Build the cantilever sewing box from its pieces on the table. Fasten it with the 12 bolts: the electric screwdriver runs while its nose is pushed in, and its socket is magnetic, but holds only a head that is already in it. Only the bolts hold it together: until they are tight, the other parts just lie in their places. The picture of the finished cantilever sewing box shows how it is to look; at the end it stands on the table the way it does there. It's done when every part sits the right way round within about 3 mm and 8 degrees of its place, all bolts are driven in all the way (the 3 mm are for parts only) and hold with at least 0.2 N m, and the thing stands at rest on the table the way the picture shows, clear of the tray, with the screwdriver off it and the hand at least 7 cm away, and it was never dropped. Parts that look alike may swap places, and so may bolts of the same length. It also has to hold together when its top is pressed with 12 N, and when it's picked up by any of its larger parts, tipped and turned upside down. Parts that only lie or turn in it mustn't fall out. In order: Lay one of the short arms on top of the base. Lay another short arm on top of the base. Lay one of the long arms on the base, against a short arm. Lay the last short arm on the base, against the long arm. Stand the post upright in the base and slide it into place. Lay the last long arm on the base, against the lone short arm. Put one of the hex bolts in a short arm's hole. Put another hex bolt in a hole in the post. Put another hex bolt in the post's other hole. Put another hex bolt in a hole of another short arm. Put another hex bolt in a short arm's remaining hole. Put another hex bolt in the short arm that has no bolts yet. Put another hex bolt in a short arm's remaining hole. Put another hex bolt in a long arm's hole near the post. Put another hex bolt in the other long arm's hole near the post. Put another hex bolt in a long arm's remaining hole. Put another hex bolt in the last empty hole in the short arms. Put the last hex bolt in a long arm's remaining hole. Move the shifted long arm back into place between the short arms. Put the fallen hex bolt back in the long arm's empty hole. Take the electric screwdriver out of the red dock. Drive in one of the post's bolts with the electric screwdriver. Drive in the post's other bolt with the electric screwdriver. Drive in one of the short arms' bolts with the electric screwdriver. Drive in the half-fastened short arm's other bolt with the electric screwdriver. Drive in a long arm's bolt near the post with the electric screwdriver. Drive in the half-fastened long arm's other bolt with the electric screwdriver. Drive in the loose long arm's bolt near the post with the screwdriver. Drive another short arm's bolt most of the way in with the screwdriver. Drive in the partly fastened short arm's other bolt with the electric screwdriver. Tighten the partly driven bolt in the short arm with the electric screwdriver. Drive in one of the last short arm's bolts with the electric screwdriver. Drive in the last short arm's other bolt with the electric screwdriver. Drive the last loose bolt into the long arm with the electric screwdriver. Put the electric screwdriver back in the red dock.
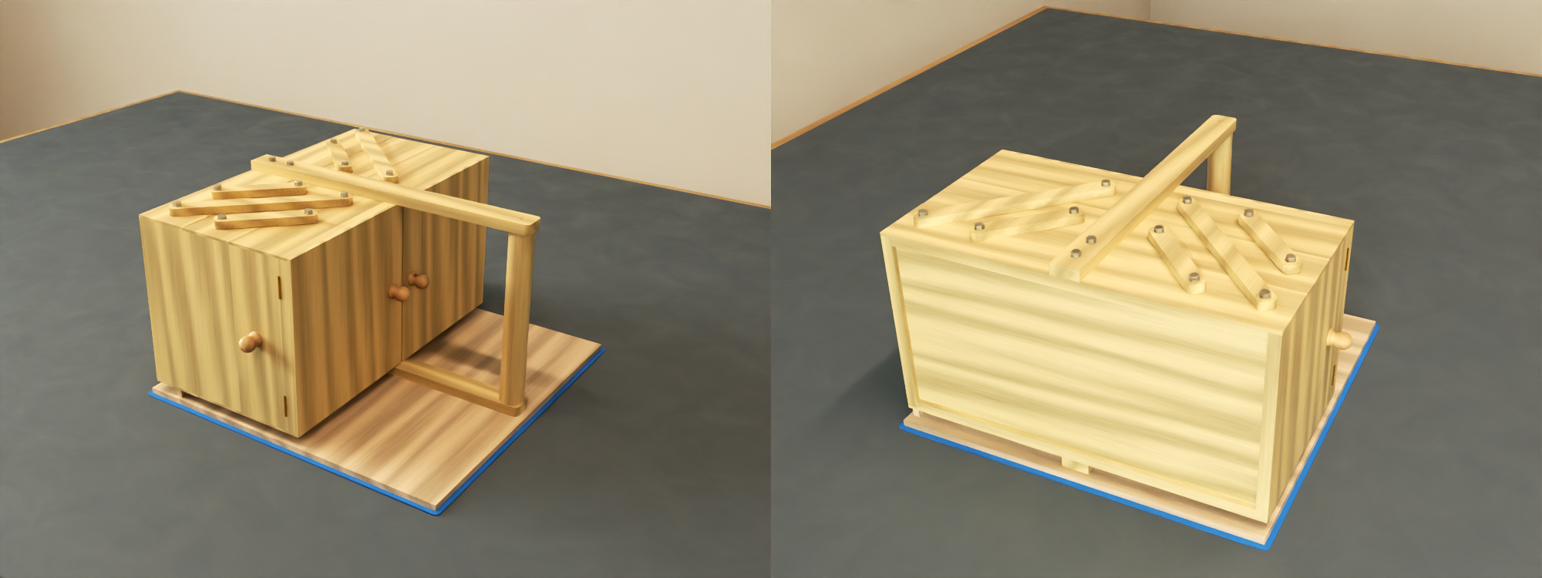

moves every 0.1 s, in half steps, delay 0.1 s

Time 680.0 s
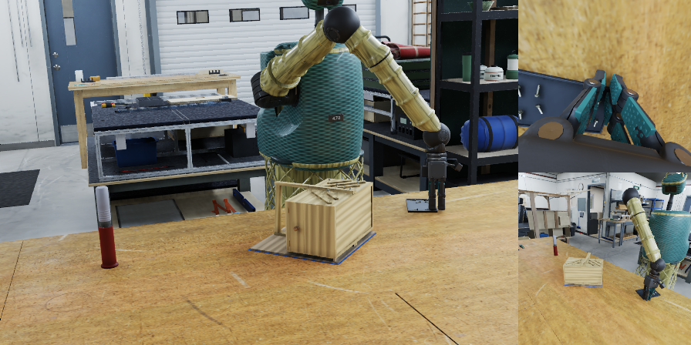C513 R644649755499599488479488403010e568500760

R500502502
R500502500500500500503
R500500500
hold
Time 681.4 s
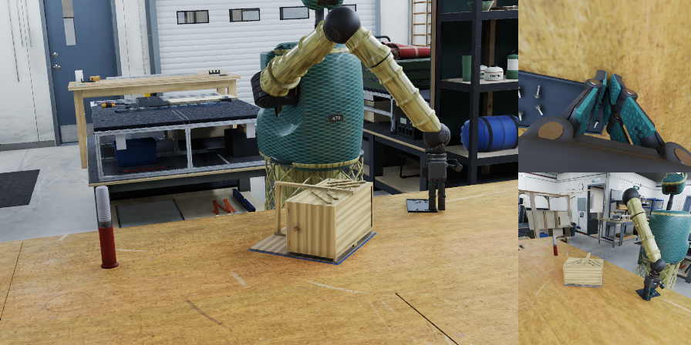C513 R644650755499599488480488403008e568500760

hold
R500500502
R500500502
hold
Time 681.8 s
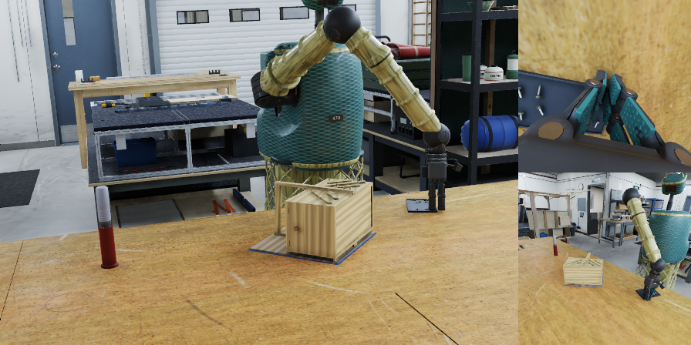C513 R644650755499599488480488403008e568500760

R500500502500500500503
hold
hold
R500500500
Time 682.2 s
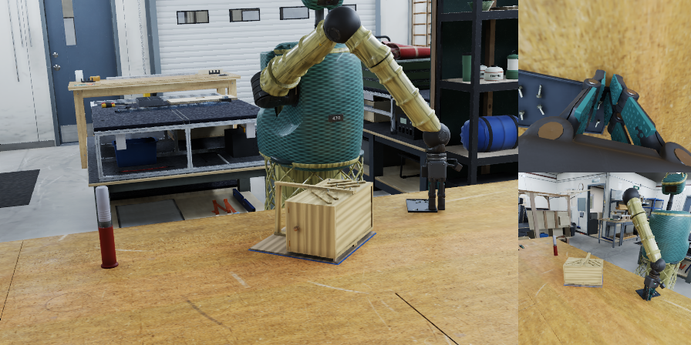C513 R644650756499599488480488403011e568500760

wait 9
R500494500
R498486500503498496510
R498478500507494491500
R498474500512492485512
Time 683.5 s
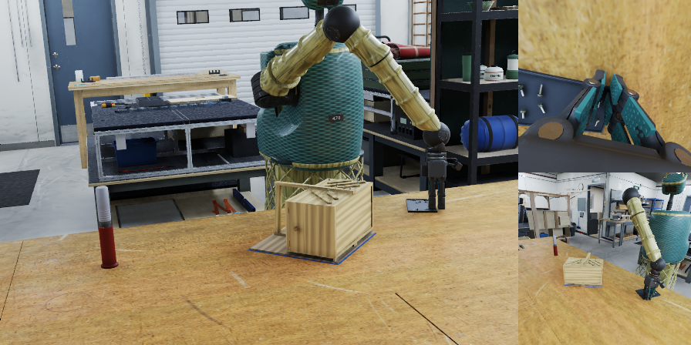C513 R644648756500599489480489403015e567499759

R498480500512490483500
R498486500510492485500
hold
R500498502502498498500
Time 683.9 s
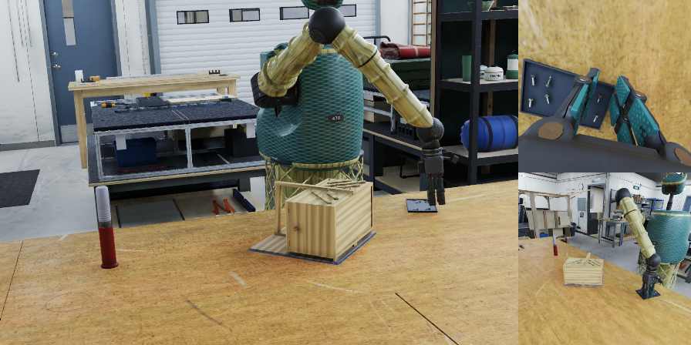C513 R644644756511599497486499401027e554500753

hold
hold
R500500500
hold
